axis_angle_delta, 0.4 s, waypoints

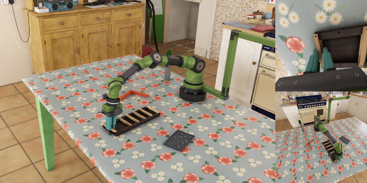R 636 59 27, 17 7 -98, -98 -11 -18, 14. Camera 1245 1129 814, -53 -73 -43, -82 58 2

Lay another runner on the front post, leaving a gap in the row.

position: 0.0 0.0 -0.4; rotation: -0.97 -0.23 0.04 2.6; gripper: 1.0
